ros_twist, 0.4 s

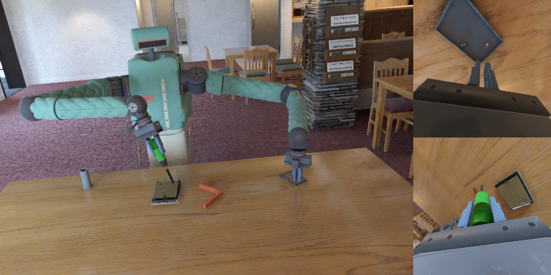R 754 53 258, 23 32 -92, -45 -80 -40, 35. L 705 655 35, 1 0 -100, 57 82 0, 10. Base. Camera 2022 223 828, -92 2 -38, 6 100 -8

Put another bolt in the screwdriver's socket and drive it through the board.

right_twist: {linear: {x: 0.000, y: 0.000, z: 0.000}, angular: {x: 0.00, y: 0.00, z: 0.00}}
right_gripper: {position: 0.000}
left_twist: {linear: {x: -0.051, y: 0.036, z: -0.010}, angular: {x: 0.00, y: 0.00, z: -0.02}}
left_gripper: {position: 0.010}
cmd_vel: {linear: {x: 0.000, y: 0.000}, angular: {z: 0.000}}
